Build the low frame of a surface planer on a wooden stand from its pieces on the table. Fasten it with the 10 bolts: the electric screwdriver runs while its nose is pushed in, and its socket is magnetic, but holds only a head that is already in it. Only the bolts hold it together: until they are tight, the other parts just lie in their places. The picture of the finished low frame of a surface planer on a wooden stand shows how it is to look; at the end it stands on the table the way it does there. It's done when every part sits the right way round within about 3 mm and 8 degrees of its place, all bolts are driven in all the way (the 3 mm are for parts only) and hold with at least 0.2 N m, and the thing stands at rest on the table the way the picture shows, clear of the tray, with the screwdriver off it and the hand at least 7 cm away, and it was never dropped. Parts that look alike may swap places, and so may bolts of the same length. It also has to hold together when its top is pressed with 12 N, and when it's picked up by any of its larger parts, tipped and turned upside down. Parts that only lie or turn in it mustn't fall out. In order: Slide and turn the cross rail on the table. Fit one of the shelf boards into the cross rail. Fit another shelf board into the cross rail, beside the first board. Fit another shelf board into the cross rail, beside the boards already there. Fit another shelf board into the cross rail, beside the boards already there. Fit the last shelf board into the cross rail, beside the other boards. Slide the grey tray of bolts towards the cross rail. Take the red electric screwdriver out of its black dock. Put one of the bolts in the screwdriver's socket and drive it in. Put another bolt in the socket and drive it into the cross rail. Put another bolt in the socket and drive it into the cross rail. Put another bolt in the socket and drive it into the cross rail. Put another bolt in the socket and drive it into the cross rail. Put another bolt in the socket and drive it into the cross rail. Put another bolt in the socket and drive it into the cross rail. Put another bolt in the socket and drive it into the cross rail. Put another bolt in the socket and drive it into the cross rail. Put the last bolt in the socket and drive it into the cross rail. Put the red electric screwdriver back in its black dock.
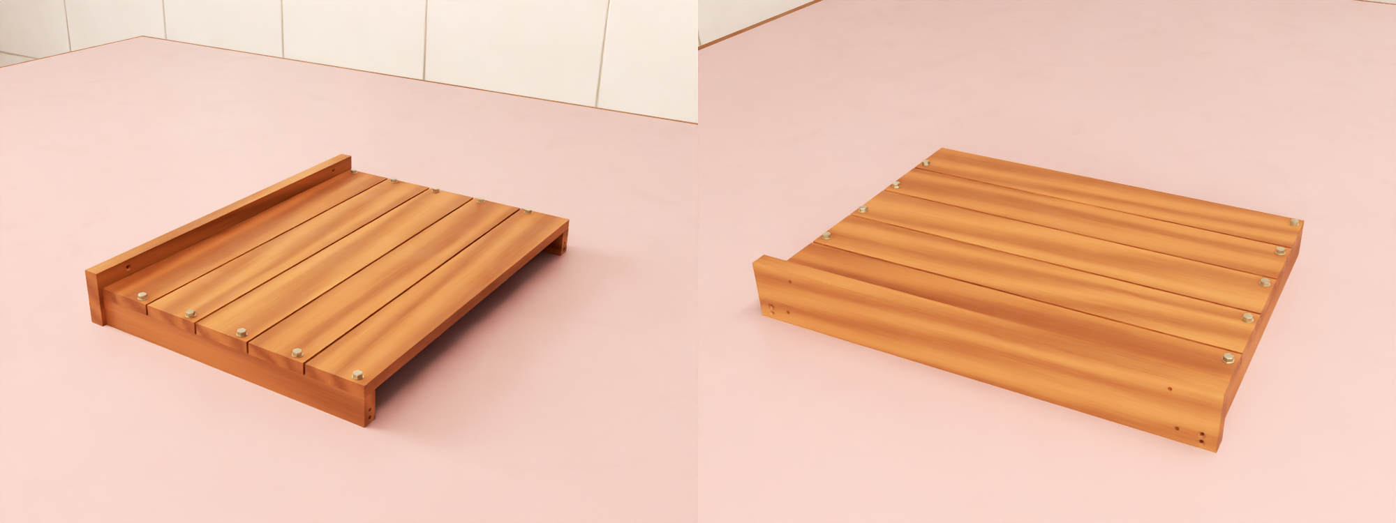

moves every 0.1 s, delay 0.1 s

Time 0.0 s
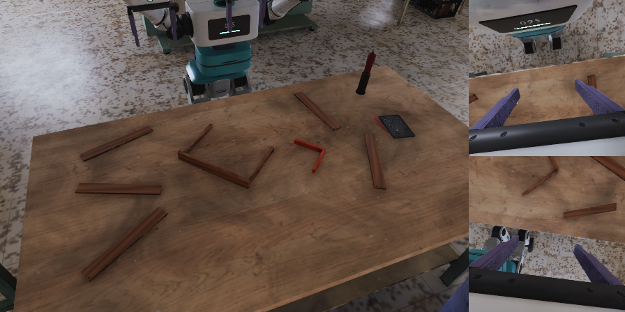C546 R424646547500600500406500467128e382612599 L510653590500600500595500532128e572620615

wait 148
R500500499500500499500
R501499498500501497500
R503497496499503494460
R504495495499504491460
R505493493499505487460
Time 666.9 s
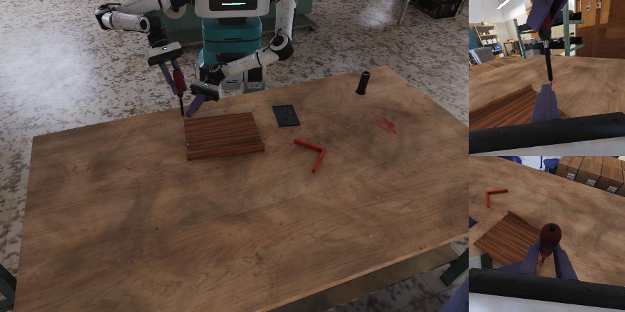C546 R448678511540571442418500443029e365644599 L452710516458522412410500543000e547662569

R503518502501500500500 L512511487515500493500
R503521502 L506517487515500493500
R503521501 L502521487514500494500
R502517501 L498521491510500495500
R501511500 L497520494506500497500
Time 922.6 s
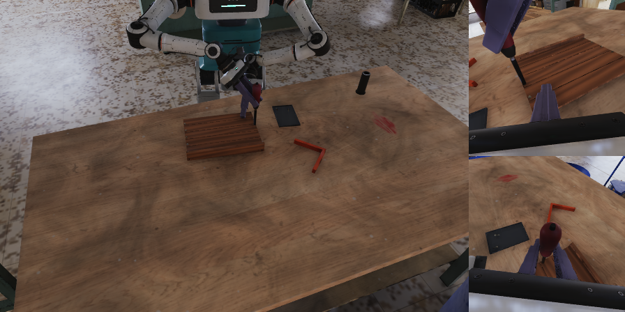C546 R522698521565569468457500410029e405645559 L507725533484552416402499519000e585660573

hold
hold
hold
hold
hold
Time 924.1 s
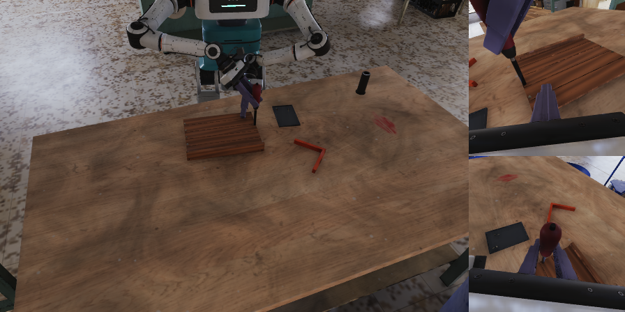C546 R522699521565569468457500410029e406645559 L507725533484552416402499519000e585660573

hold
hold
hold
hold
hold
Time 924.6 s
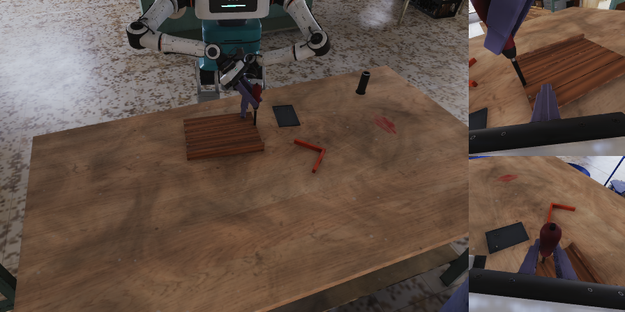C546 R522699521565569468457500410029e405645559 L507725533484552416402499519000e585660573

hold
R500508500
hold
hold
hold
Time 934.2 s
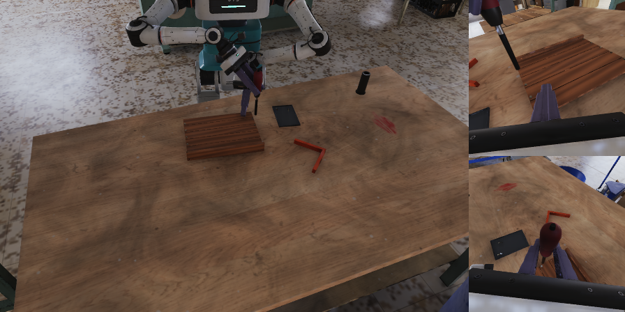C546 R522682520563570466453500412029e406641558 L507722534484553417402500519000e586659573

R502485486500516499500 L505487505502494503500
R502489485500518499500 L507492505504492506500
R501490485500518500500 L510497504505489508500
R501491487499517500500 L512500504505487509500
R500492489499515500500 L513500504506486509500
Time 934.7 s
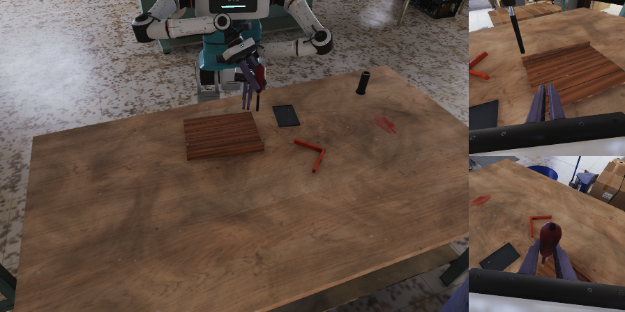C546 R523674513550570449429501430029e415637555 L511716536489557418401491507008e589659574

R500494492500510500500 L513500503506486509500
R501496494500506500500 L512502504506486509500e502505504
R501497497500503500500 L511502504506485509500
L511502504505485509500
L511502504504485509500
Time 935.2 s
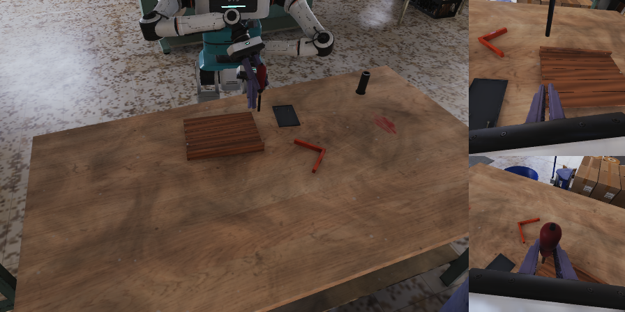C546 R523671509540570441417500444029e421634553 L517717538500565424406474477008e591662577

R500500501 L511501504504485509500
L511500504505485509500
L511501505505485509500
L511502504504485509500
L511502503504485508500
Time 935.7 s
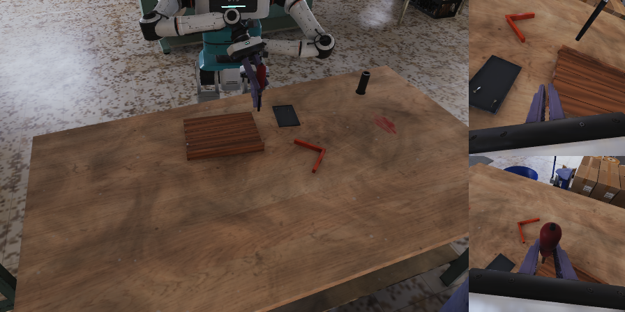C546 R523671509541570441417500444029e421634553 L524717541509573432423462449008e593667580

L512501503504484508500
L511502505503484509500
L511502505503484508500
L511502504503484508500
L511501503503484508500
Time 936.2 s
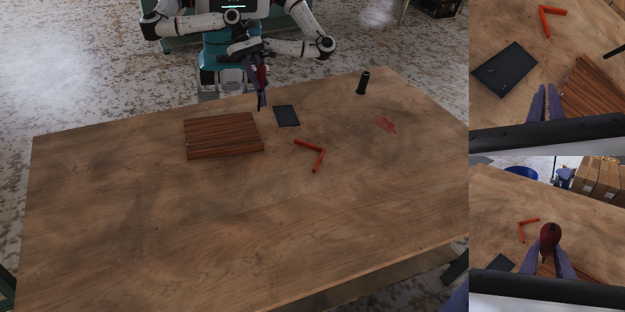C546 R523671509541570441417500444029e421634553 L530718543515580442448456426008e595670584

L510501504503484508500
L510501504503484508500
L510501504503484508500
L509501504502484507500
L509500504502484507500
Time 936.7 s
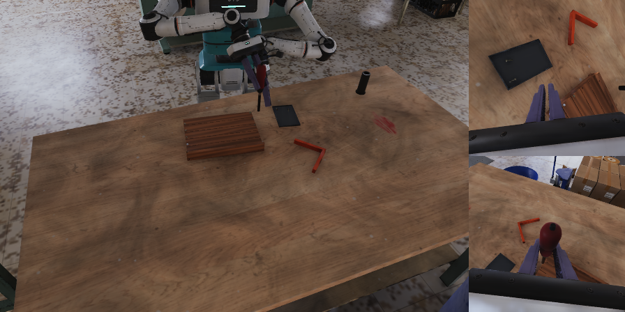C546 R523671509541570441417500444029e421634553 L536719545519586452481456412008e597674588

L510500504502484507500e505500504
L510501504503484507500e508492501
L510500503502484507500e510485498
L510500503502483507500e512483497
L510500504503483507500e511485498
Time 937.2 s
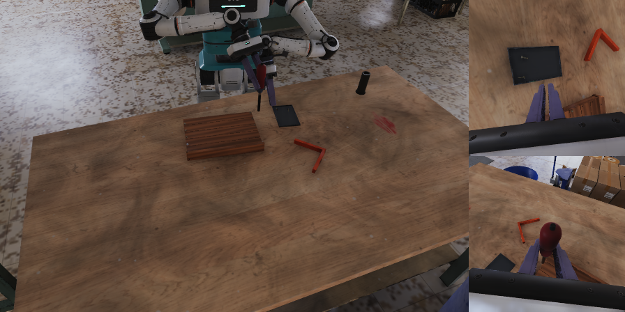C546 R523671509541570441417500444029e421634553 L541719547520591462515459410008e600671589

L510500504503484507500
L510500504502484507500e510491504
L509501504502483507500e511489504
L509500504502483507500
L509500505503483507500
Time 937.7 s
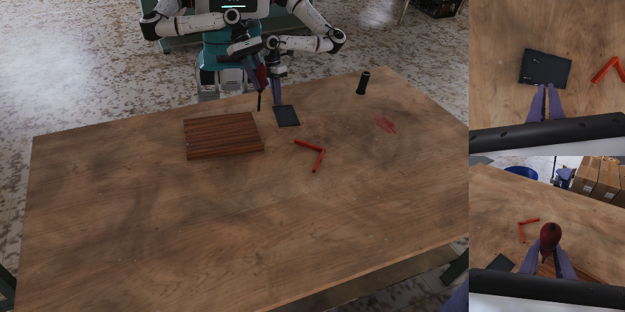C546 R523671509541570441417500444029e421634553 L547719549518595473548468419008e606665590

L509501504503483506500
L508501503502483506500
L509501504502484506500
L510500505503484506500
L510500505503483506500
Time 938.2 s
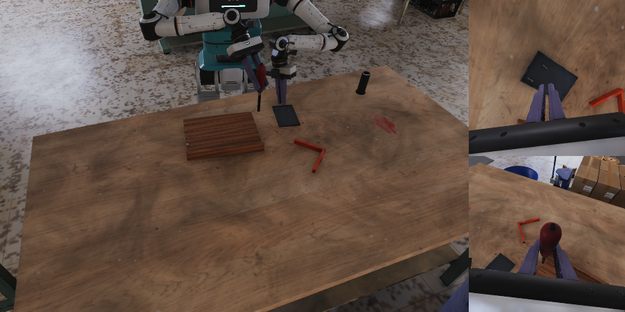C546 R523671509541570441417501444029e421634553 L551720551513598483575479438008e610666595

L508501505503483506500
L508501504503483506500
L508501503503483506500
L509501504503484505500
L508502504503484505500
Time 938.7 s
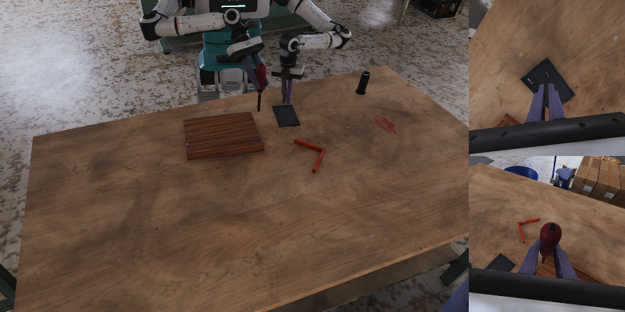C546 R523671509541570441417501444029e421634553 L556720553505600492593492465008e614666601

L506506503502487504500
L505510503501490503500
L504513502501494502500
L502515500
L500513499500499500500
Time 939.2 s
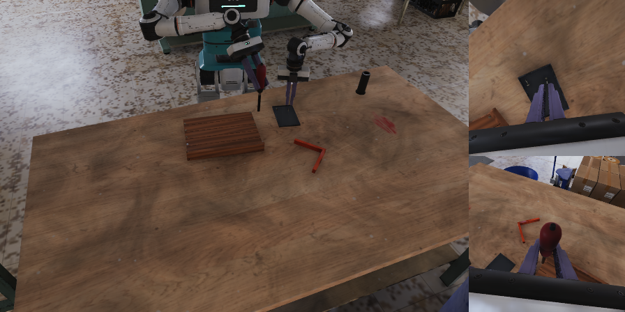C546 R523671509541570441417500444029e421634553 L560724555500600496599500486008e617666606

L499509499
L500504499500500500500
hold
hold
L500500500
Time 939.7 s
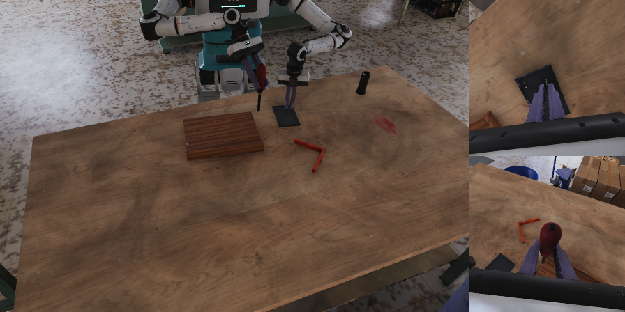C546 R523671509541570441417500444029e421634553 L560728554499600497599500487008e616668607

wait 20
L500501500
L500502500
L501505500
L501507501
L501507501
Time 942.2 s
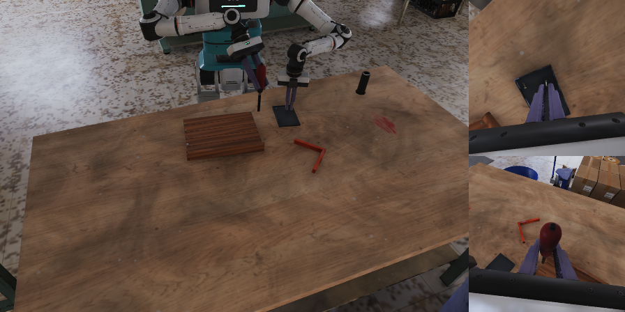C546 R523671509541570441417500444029e421634553 L560730554499600497599500487008e616668607

L500508500
L500507500
L500505500
L500503500
L500502500
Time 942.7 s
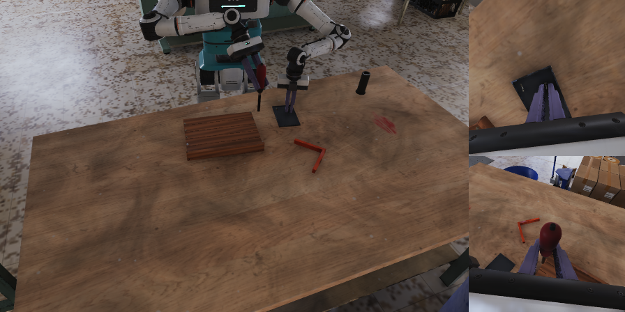C546 R523671509541570441417500444029e421634553 L560733554499600497599500487008e616669608

hold
L500500500500500500492
hold
hold
hold
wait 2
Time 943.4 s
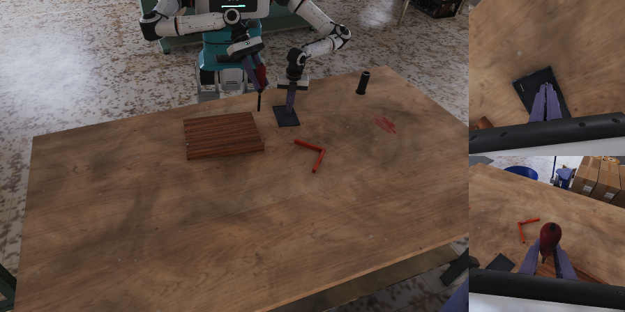C546 R523671509541570441417500444029e421634553 L560734554499600497599500487002e616669608

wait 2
L500499500
L500497500
L500495499
L500494500
L499493501
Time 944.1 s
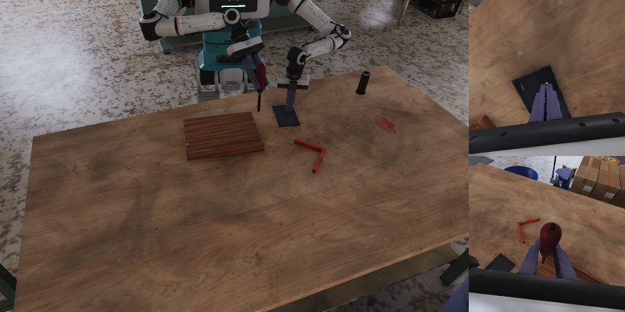C546 R523671509541570441417500444029e421634553 L560732554499600497599500487002e616669608

L500495501
L500497500
hold
L500499500
hold
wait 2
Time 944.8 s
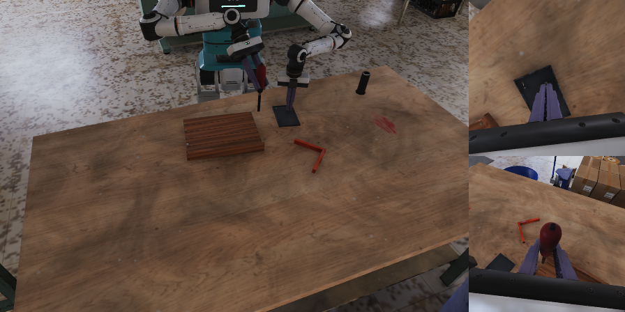C546 R523671509541570441417500444029e421634553 L560730554499600497599500487002e616668607

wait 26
L500500500500500500509
L499498500
L499494499
L498489498501499502500e501494495
L496484497503496504500
L494480494506493505500
L491477492508491507500
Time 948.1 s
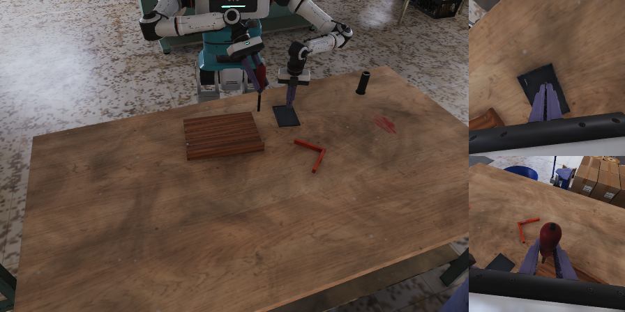C546 R523671509541570441417500444029e421634553 L559726554497600498599503490003e616666605

L489476491509490509500
L488477490510489510500
L487480490510489510500
L487482491510488510500e496491487
L488485491510488509500
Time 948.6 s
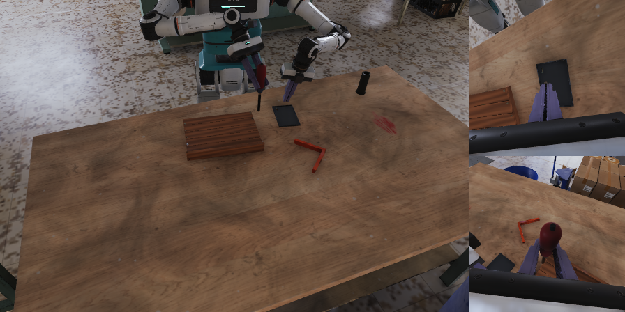C546 R523671509541570441417500444029e421634553 L553713549479597514597520511003e612665597

L490486491510488509500
L490488490510488510500
L490489488509488510500
L489489488509488510500
L489490489510488510500
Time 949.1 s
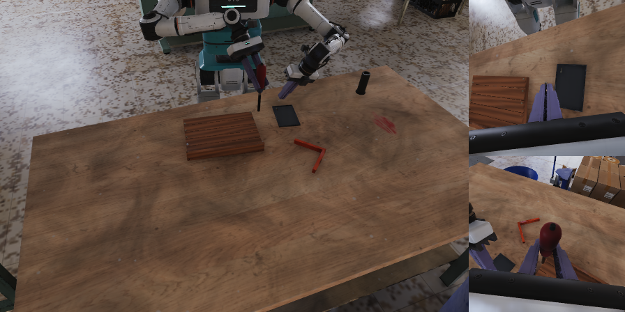C546 R523671509541570441417500444029e421634553 L547706543457587525587532538003e608664592

L489491489510489510500
L489492488509489510500
L488493488509488510500
L488494488510488509500
L489495487510488509500
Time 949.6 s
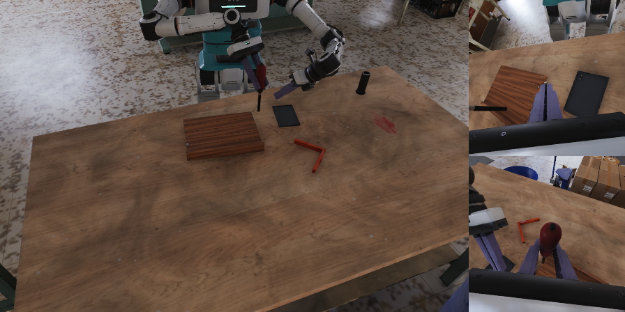C546 R523671509541570441417500444029e421634553 L540701537436571529569537562003e604666589

L490495486510488510500
L490497486510488510500
L490498486510488510500
L490499486509488510500
L490502486509488510500
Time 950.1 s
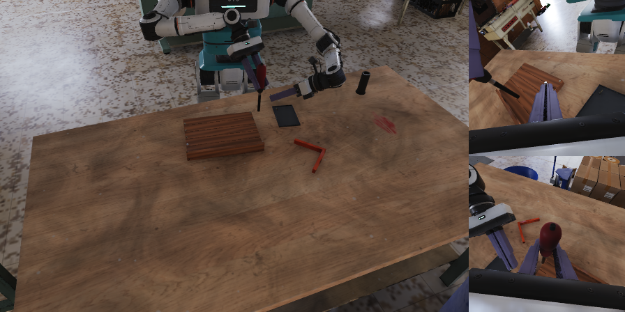C546 R523671509541570441417500444029e421634553 L534698529418552525546533583003e599669587

L490504485510488510500
L490504485510488509500
L490506485510488509500
L490509485510488510500
L491511485510488510500
